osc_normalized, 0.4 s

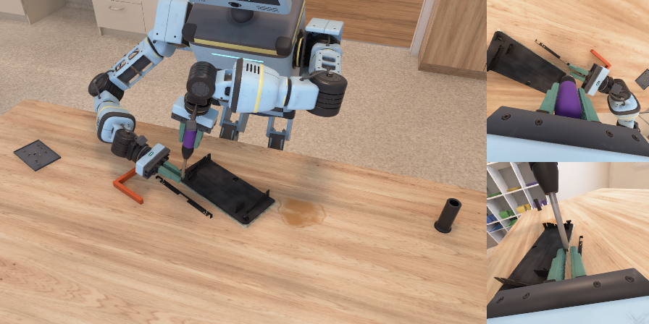R 490 -82 74, 17 95 -26, 98 -18 0, 12. L 498 -31 232, -5 -25 -97, 0 -97 25, 34. Base. Camera 1341 382 942, -73 -22 -65, -30 95 1

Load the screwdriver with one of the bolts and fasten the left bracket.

[-0.019, -0.113, 0.039, 0.001, 0.000, 0.014, 0.79, -0.006, 0.066, 0.073, 0.015, 0.004, 0.000, 0.54, 0.000, 0.000, 0.000]
